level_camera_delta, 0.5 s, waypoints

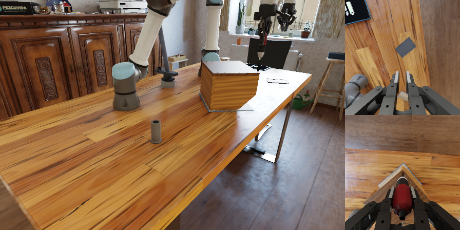R 430 124 1100, 2 100 0, -60 1 -80, 30. L 771 107 1634, 0 100 0, 59 0 -81, 13. Camera 489, 0 43 90, 100 -1 0

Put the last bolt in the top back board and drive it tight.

R500505500500500501490 L500500500
